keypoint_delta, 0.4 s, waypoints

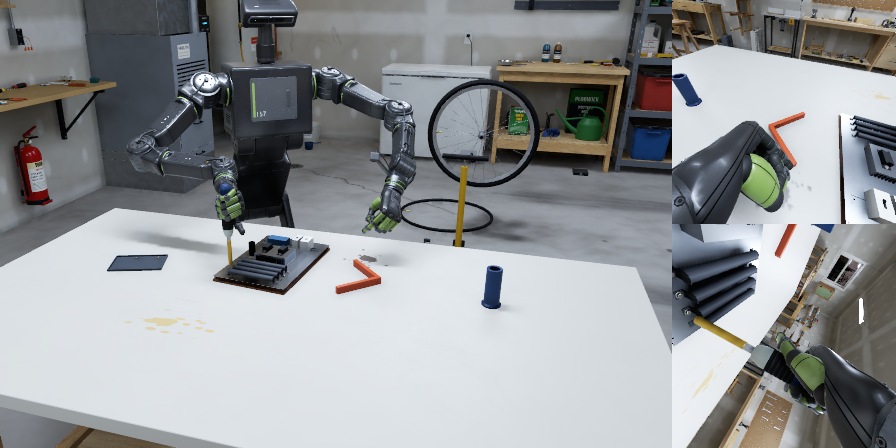R -309 535 1408, -46 26 -85, 89 4 -46, 0, tips 65 96 78, 21 30 70, 5 29 61, -11 28 55, -27 37 70. L 87 618 1556, -63 77 -8, -24 -10 96, 0, tips 21 -44 80, 17 -47 124, 6 -44 74, -10 -40 66, -22 -38 60. Base. Camera 1476, 0 36 93, 100 0 0

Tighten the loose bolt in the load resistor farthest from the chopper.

R502510500497501503505502499t499499502i500500497m500502498r500501498l500500497 L500500500t500500500i500500500m500500501r500500500l500500500 B500500500
